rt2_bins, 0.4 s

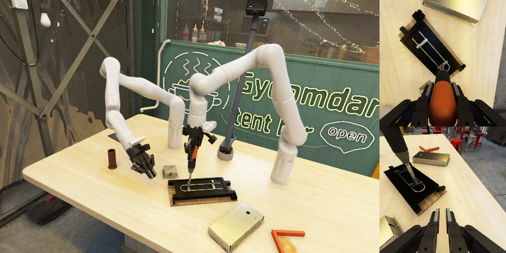R 492 -216 863, 13 79 -60, 99 -17 0, 12. L 416 -52 982, 1 -1 -100, 100 -8 1, 35. Camera 1173 251 1484, -83 -36 -42, -43 90 8

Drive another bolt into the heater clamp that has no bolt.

0 128 128 128 128 128 128 219 128 129 127 128 128 128 179
